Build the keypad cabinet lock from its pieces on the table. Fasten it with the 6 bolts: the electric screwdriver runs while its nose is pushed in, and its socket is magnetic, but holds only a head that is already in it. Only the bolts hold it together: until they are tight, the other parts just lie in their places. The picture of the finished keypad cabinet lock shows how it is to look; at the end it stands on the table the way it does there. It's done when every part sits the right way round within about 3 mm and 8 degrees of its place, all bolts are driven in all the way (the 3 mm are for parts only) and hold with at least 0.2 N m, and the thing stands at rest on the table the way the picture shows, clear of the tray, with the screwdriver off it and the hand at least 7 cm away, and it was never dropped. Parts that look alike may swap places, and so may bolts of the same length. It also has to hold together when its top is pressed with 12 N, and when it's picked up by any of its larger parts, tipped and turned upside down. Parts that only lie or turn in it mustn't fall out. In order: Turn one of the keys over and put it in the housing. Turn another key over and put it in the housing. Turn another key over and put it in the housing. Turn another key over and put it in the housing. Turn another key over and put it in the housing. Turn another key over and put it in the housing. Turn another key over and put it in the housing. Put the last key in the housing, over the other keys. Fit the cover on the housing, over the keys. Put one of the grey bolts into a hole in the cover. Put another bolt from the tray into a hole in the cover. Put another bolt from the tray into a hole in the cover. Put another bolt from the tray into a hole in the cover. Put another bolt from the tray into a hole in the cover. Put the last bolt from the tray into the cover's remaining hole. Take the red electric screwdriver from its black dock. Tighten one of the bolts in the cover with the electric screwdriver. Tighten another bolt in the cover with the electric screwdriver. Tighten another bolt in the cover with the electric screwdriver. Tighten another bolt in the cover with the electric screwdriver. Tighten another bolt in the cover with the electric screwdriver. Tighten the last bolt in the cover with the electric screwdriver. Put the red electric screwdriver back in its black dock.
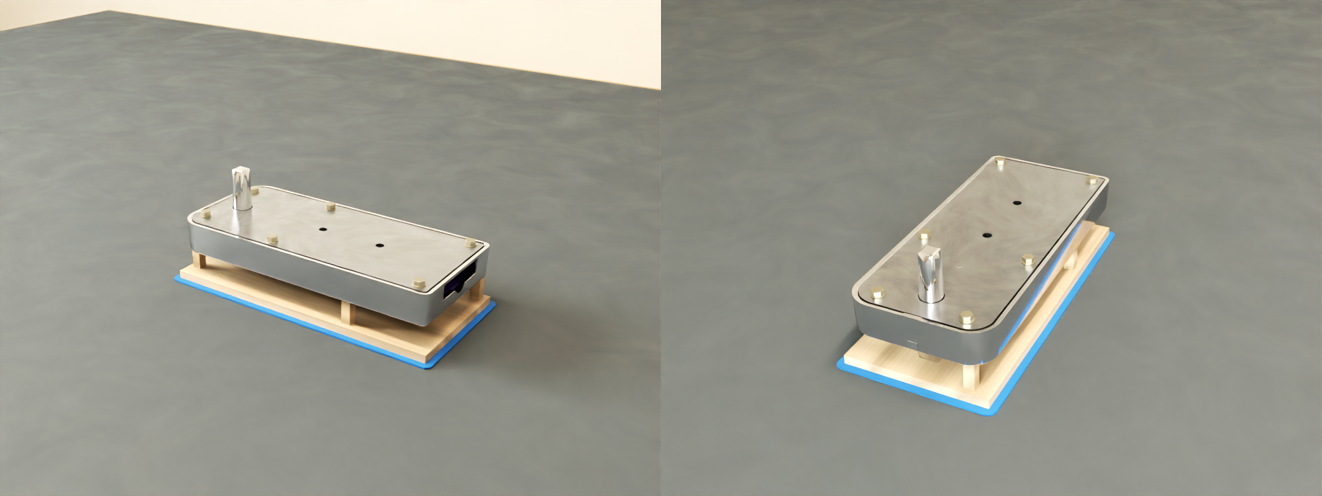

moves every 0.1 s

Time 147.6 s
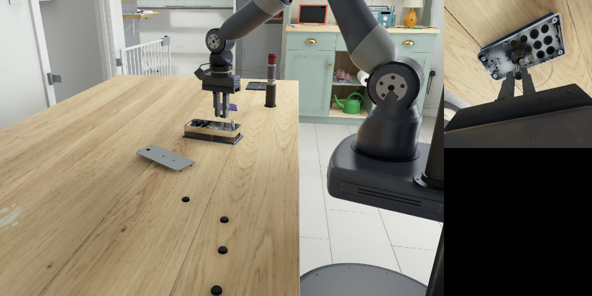C522 R496592540501600500413500549017e552480506

R477508503
R487507501
R494505500
R499502500
R501500500500501501500
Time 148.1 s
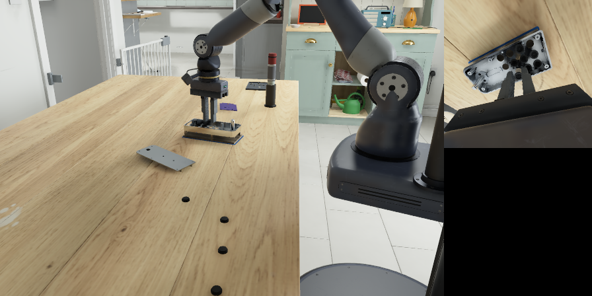C522 R489595540500600500414500550017e547485507

hold
hold
hold
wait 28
R501500500
R501502500500499499500
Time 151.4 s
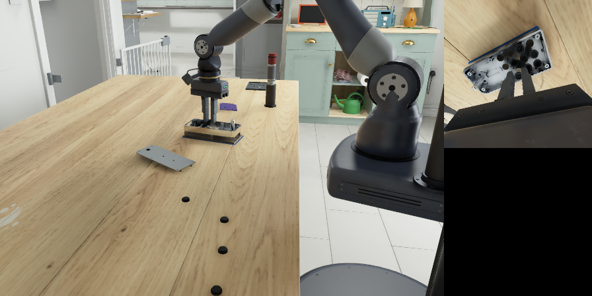C522 R489596540500600500414500551017e547485507

R501503500
R500504500
R500504500
R501504500
R501503500
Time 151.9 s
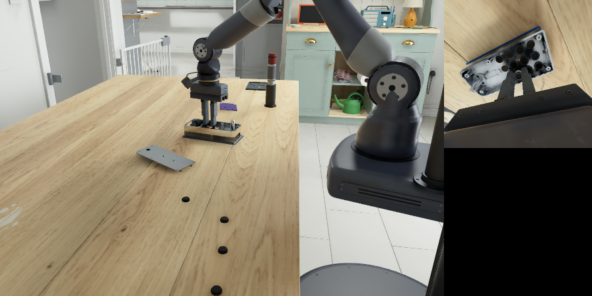C522 R489598540501600500414501550017e546486508

R501503500
R501502500
R501501500
R501501500
hold
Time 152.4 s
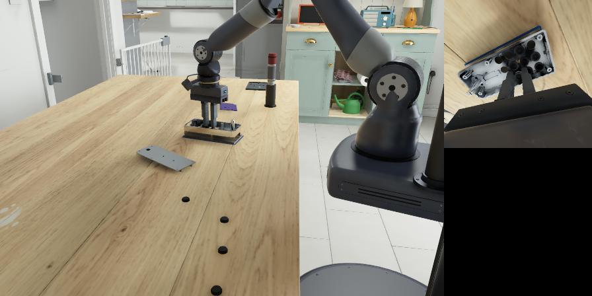C522 R489599540501600500414501550017e545487508

hold
R501500500
hold
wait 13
R500499500501500500505
hold
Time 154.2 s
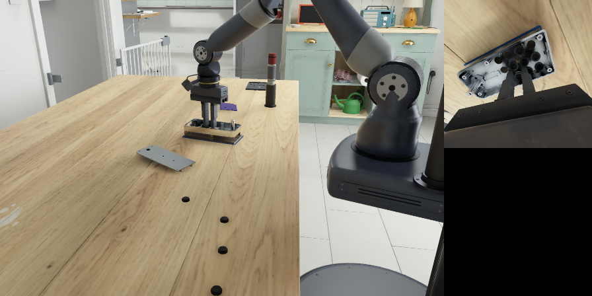C522 R489600540501600501414500550019e545487508

hold
hold
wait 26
R501500500500500501497
R501500500500500501509
R501499500500500500497
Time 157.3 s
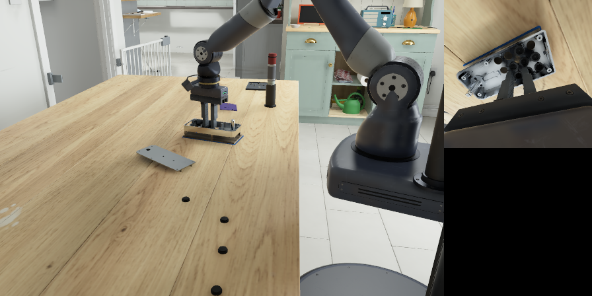C522 R489600540500600501414500550021e545487508

hold
hold
R501499499500500500497
hold
R501499500500500500497
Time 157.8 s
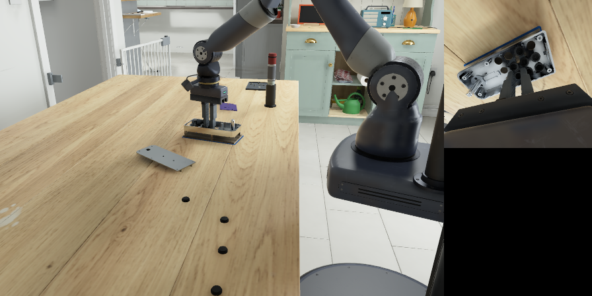C522 R489600540501600501414500550013e545487508

hold
R501500500500500500497
hold
R501499500500500500497
hold
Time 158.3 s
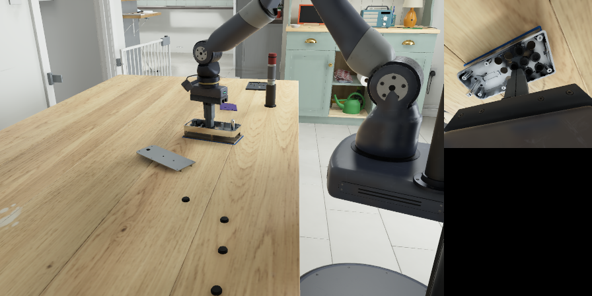C522 R489600540501600501414500550000e545487508

hold
hold
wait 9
R501499500500500500521
hold
hold
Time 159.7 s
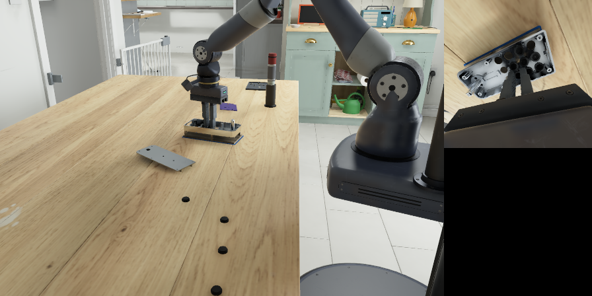C522 R489600540501600501414500550017e545487508

hold
hold
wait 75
R501496500
R501492500
R501488500
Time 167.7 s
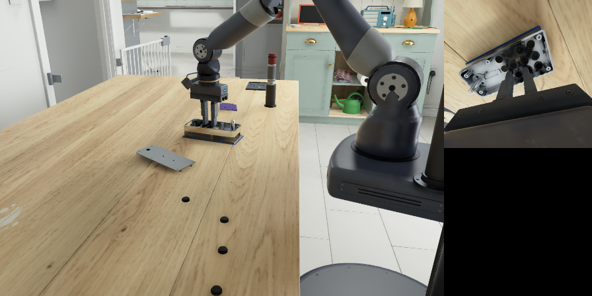C522 R489598540501600501414500550021e546486508

R500484496500500501504
R499481490
R499482481500499500500
R498485471
R497489462500498500500
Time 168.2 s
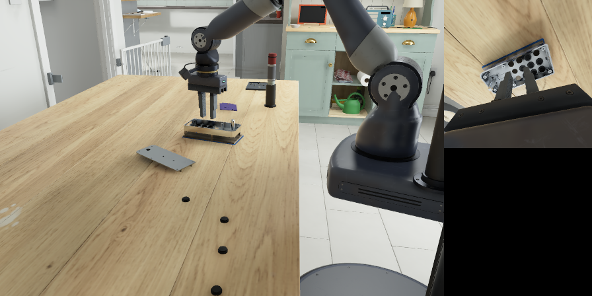C522 R488589530500600501413500549025e549481502

R497494456
R497497453499498500503
R496499452499498500500
R496499451
R496499452500498500500
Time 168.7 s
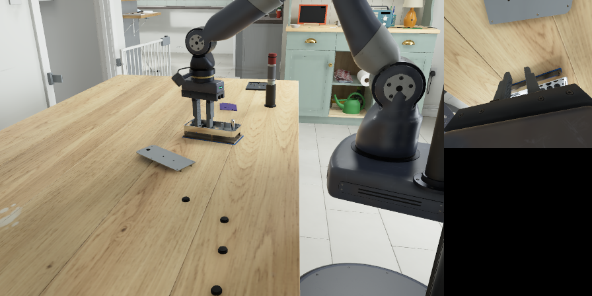C522 R486588505501600501411500546028e550477490

R495499452500498500504
R495499452499498500500
R496500452499498500500
R496499453
R495499453500498501504
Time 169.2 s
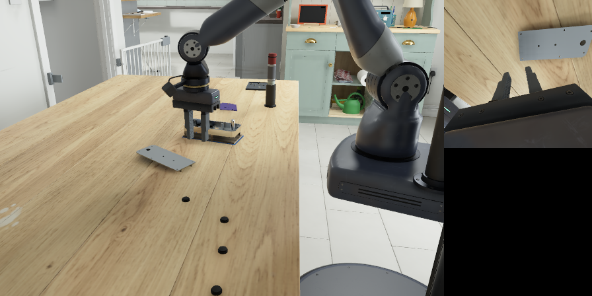C522 R483588479500600501410500543036e549476478

R495499453
R495499452499498500500
R495499452499498500500
R496500453499498500503
R496502453
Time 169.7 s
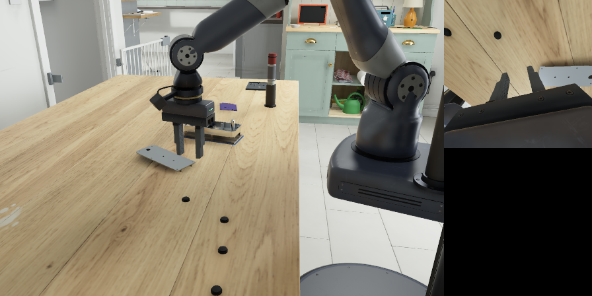C522 R480588452500600501408500540039e547478466

R496507456500498500500
R496512462
R497515469499499501500
R498517478499499501500
R499515486499499500504
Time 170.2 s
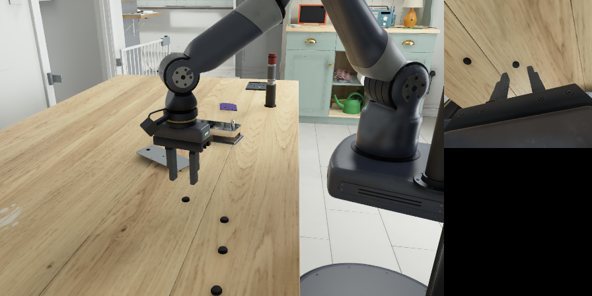C522 R478596435500600501407500538039e542484456

R500511494
R501505498
R501501500500500501497
hold
hold
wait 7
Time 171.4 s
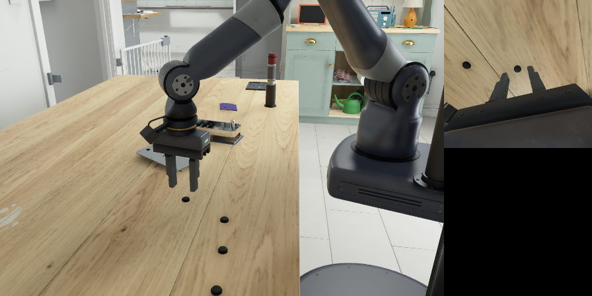C522 R478598434500600501407499538040e541486455

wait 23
R501501500500500500497
R501505499
R501509499500500500497
R501510499
R501510499500500500497
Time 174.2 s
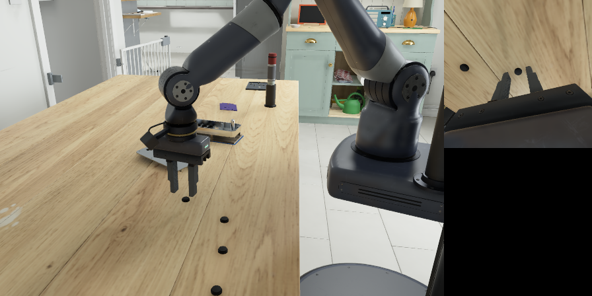C522 R478602434500600501407500538034e539488454

R501508499
R501506499500500500497
R501505500
R501504500
hold
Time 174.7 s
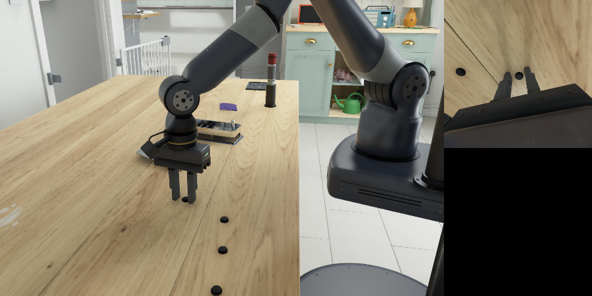C522 R478605433500600501407500538028e538490453

R501501500
hold
R501501501500500500503
hold
R501500501499500500497
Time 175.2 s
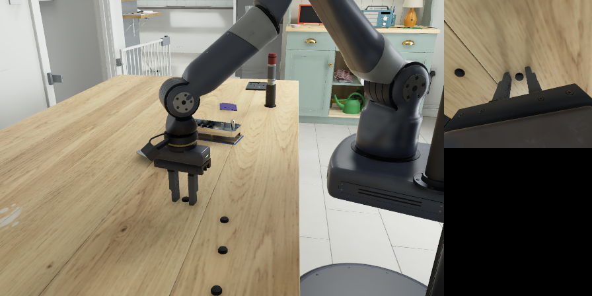C522 R478606433500600501407500538031e537490453

hold
R501499500500500500497
hold
R500499500500500500497
hold
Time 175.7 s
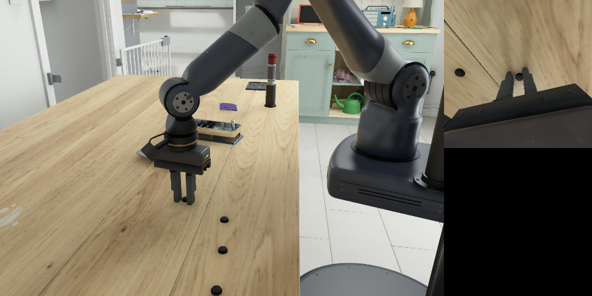C522 R478606433500600500407500537021e537490453

R501500501500500501497
hold
R501499500500500500497
hold
hold
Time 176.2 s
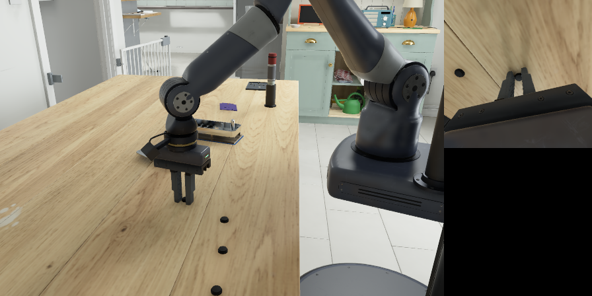C522 R478606433500600500407500537017e537490453

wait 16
R501498501
R502496502499500501500
R504491505496500502500
R506486508493500503500
R508483512489500504500
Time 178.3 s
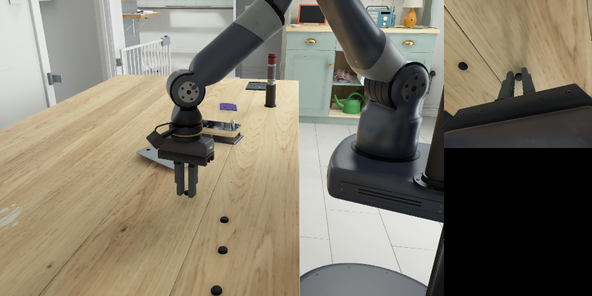C522 R480602435497600493407500537017e540486456

R511483516486500506500
R513486519483500507500
R515490520482499507500
R516494522483499507500
R517496523483500507500
